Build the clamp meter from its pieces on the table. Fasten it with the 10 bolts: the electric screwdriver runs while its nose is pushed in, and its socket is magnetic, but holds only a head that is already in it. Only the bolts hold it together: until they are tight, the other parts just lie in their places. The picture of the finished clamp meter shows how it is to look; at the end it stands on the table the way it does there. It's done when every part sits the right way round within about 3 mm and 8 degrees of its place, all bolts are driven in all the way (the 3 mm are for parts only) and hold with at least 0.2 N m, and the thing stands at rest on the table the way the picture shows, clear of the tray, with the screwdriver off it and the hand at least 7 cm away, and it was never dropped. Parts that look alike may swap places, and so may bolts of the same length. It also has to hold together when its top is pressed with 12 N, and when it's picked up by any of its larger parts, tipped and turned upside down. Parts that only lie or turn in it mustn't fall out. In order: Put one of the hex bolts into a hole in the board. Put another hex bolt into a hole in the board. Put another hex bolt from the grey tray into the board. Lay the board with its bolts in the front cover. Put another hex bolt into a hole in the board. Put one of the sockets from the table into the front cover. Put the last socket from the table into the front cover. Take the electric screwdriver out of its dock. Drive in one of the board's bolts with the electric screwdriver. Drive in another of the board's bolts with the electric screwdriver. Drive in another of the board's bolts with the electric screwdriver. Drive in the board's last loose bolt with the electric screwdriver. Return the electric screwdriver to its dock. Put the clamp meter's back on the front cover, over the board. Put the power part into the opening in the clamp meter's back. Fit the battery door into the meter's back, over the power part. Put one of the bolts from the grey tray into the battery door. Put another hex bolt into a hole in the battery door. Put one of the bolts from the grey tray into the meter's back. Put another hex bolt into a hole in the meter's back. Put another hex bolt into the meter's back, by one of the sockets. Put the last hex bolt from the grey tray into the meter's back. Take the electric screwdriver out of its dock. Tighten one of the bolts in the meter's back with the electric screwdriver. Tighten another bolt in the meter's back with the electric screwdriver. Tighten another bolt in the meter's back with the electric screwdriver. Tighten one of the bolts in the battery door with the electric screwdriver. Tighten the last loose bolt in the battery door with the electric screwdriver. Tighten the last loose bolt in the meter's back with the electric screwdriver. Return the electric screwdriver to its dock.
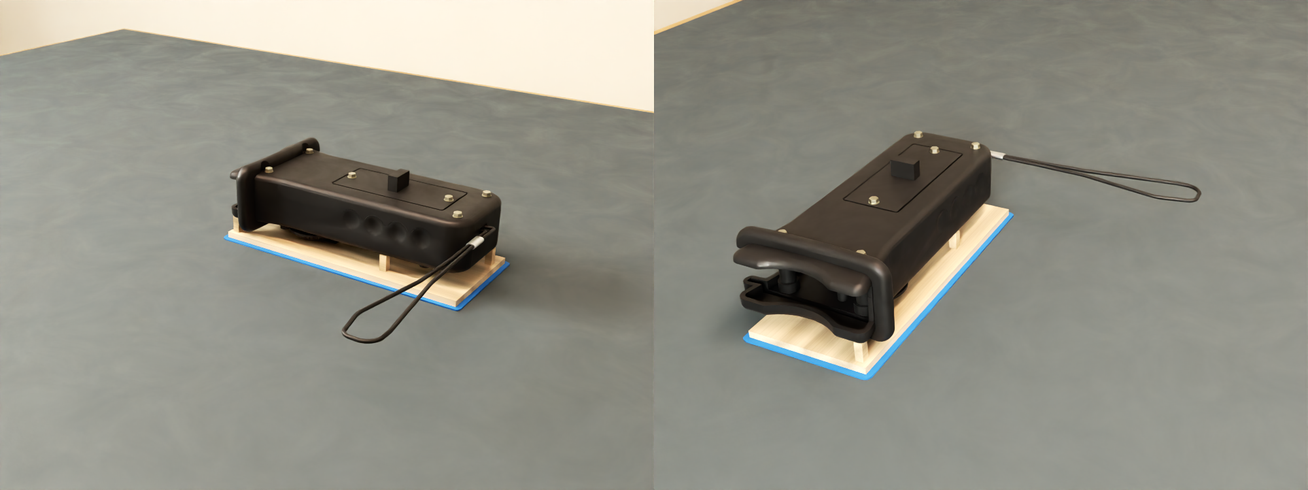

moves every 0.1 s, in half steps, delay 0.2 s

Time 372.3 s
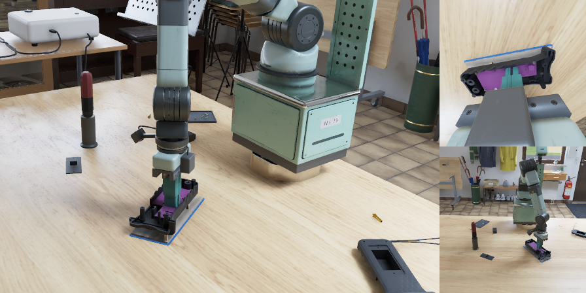C523 R485651512502600500468500405003e487519548

hold
R501500502
hold
R500502500
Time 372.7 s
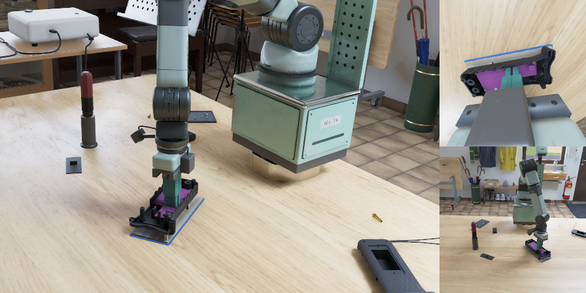C523 R485651512502600500468500405003e487519549

R499502498
hold
R500500500
hold
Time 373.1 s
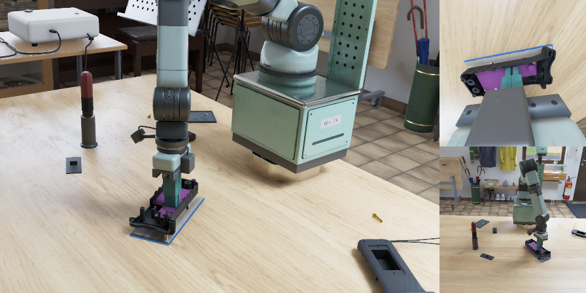C523 R485651512502600500468500405003e487519549

hold
hold
hold
hold
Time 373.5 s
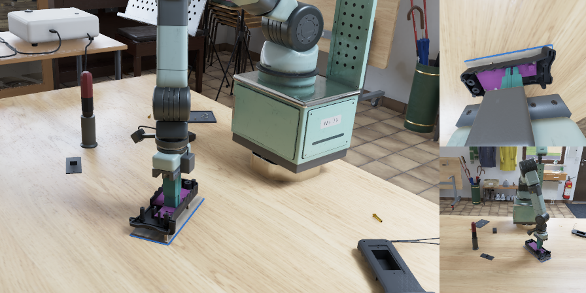C523 R485651512502600500468500405003e487519549

hold
hold
hold
hold
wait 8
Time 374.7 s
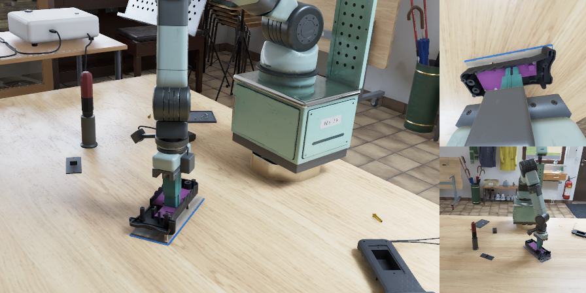C523 R485651512502600500468500405003e487519549

hold
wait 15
R502500499
R502502499
hold
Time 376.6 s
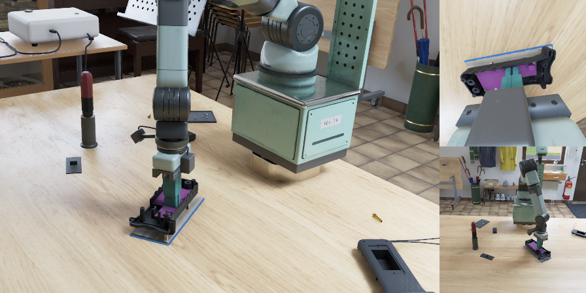C523 R485651512502600500468500405003e487519549

hold
hold
R500500500
R502500499
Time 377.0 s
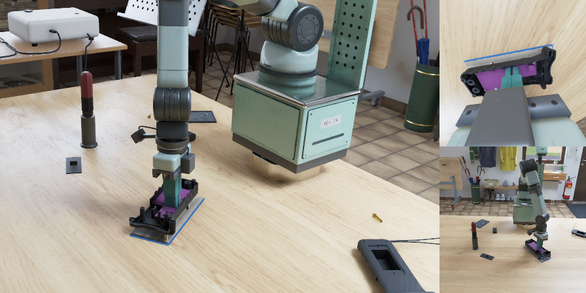C523 R485651512501600500468500405003e487519548

hold
R502502499
hold
hold
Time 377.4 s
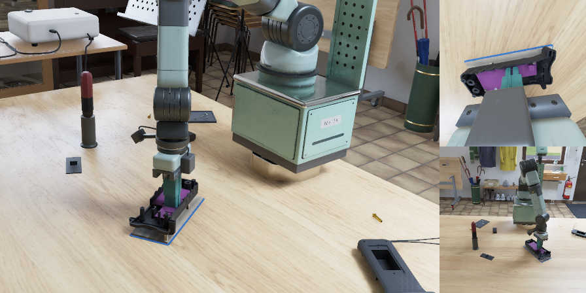C523 R485651512501600500468500405003e487519548

R500500500
R502500499
hold
R502502499
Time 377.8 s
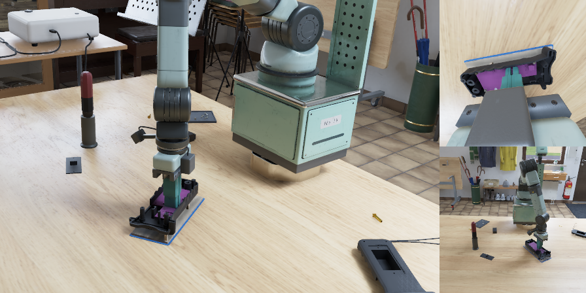C523 R485651512501600500468500405003e487519548

R500502500
hold
R501500497
R502500499
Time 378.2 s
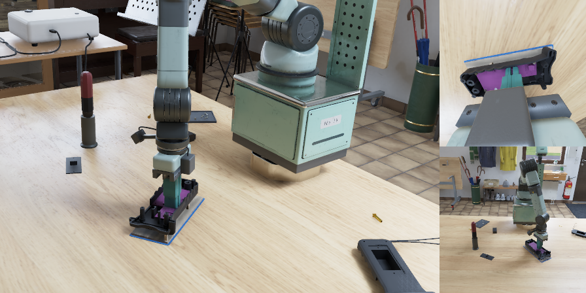C523 R485651512502600500468500405003e487520548

hold
R500502500
hold
R502500499
R502500499
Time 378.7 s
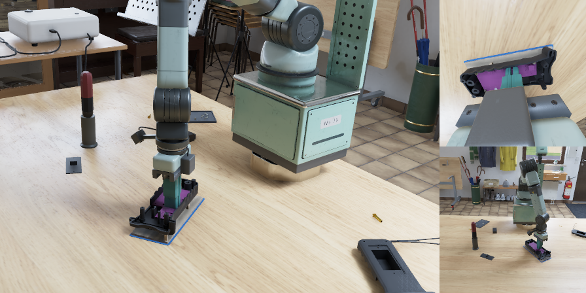C523 R485652512501600500468500405003e487520548

hold
R502502499
hold
hold
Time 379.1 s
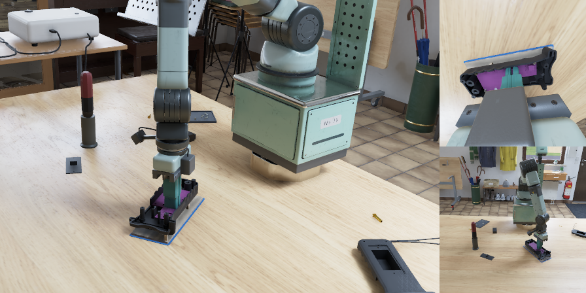C523 R485652512501600500468500405003e487520548

hold
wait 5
R502500499500500500514
R502500499500500500511
hold
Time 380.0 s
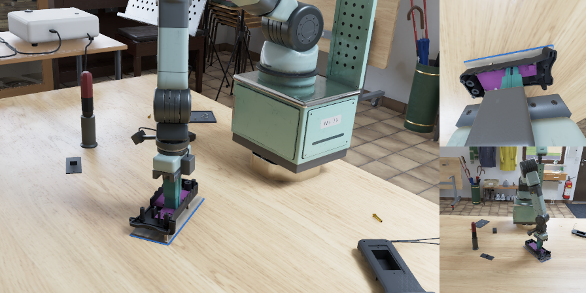C523 R485652512501600500468500405003e487520547

hold
hold
hold
hold
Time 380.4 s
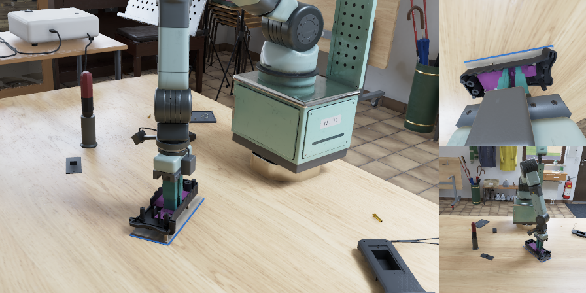C523 R485652512501600500468500405014e487520547

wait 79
R500496500
R500492500
R498488501
R496482502
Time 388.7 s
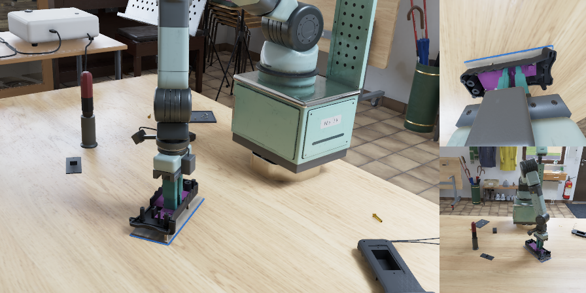C523 R485651512501600500468500405014e487519548

R495478507499500498500
R494476514498500496500
R487472528496500491500
R481470544496500487503
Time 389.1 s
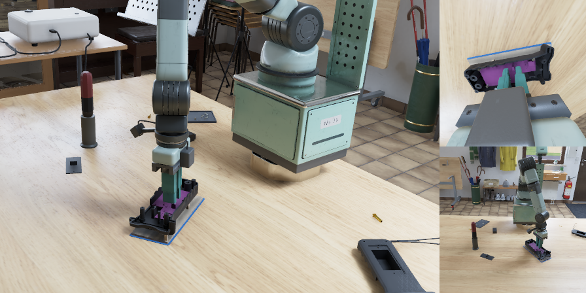C523 R484647514502600499468500405014e486516553

R476472565496500482500
R472472580494500478496
R468470591493500477500
R468470595492500475493
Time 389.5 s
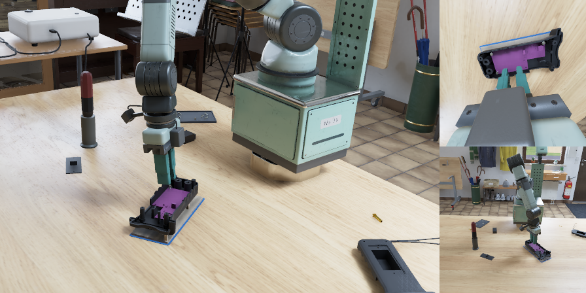C523 R480640527515599495468500405017e477515575

R472474598491500473500
R476480598490504474500
R476486598490508474500
R477490600491512473500
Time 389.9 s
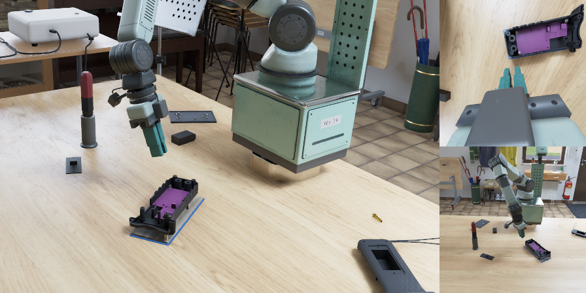C523 R473634551535593487466499406010e472519606

R480494596490518476500
R485498598489528477500
R491498600489536477500
R493496605486542476500
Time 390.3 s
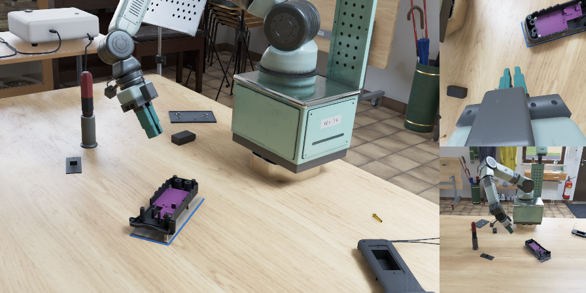C523 R469633570547585475454499411010e476526631

R494496607482548477500
R495498605481552480500
R497498604483552484500
R498496601484552485500
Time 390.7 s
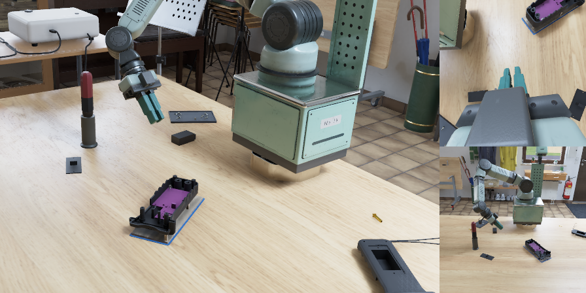C523 R468632595545571445423499436010e489533655

R501498599484552490500
R504502600486554494500
R507508597489554496500
R506512599495554498500
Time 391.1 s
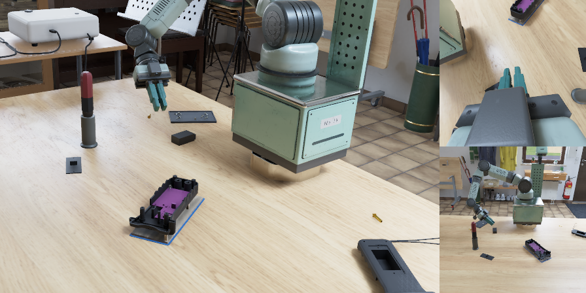C523 R468632614526562426406500467010e509538673

R508518599497552499500
R508526600500552500500
R510536599500552500500
R512542594500550500500
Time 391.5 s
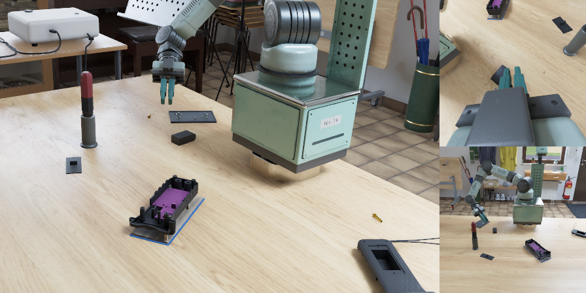C523 R470636636495559420400500507010e529541682

R515546591500548500500
R517546581500542500500
R516548570500538500500
R514546553500530500500
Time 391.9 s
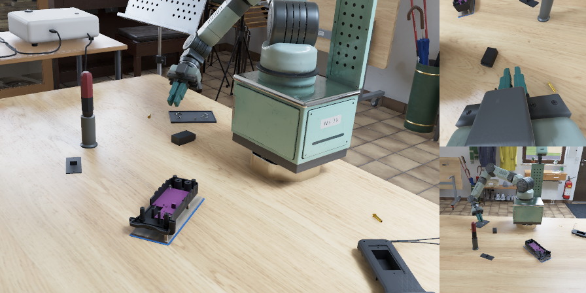C523 R473645656467559426409500540010e544549686

R509536533503518501500
R504530522503512501500
R501520511
R502512504
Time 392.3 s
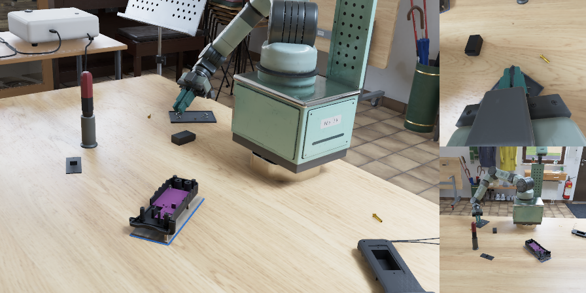C523 R476653664455559433416499555010e551556687

hold
hold
hold
hold
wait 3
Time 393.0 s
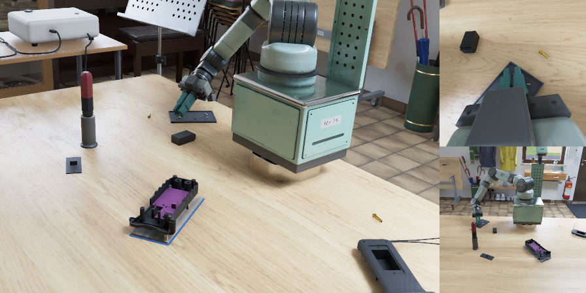C523 R476655665455559433417499555010e551557687

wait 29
R500502500
R499508498
R499514498499500498500
R500510500
hold
R500500500
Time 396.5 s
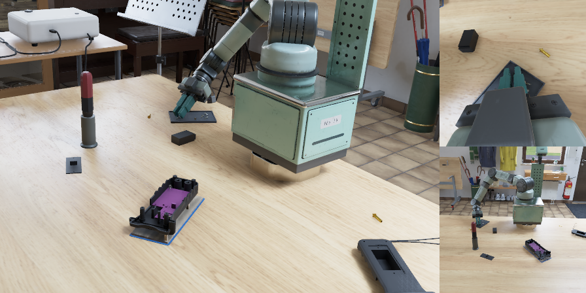C523 R476657665455559433417500555010e550559687

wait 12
R500500500500500500490
hold
hold
hold
hold
hold
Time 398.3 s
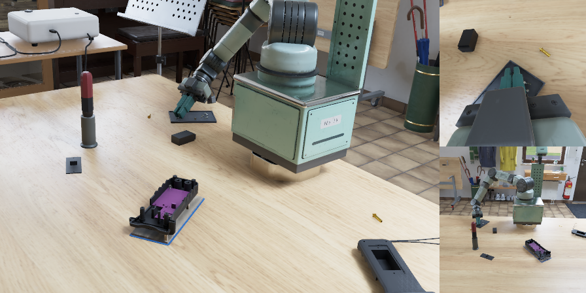C523 R476657665456559433417500555006e550559687

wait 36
R500496500
R500492500
R500488500
R499484498
R497482495502498499500
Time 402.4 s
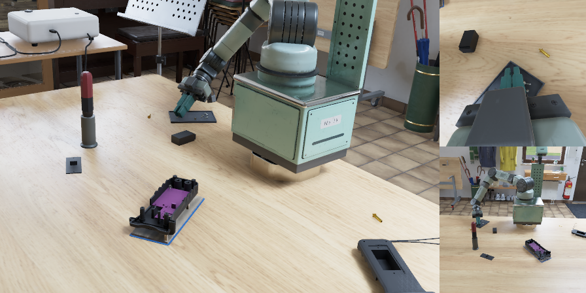C523 R476655664456559433417500555006e551558687

R496478487504494498500
R491468471505490497500
R488462457507486497500
R481454442511480495500
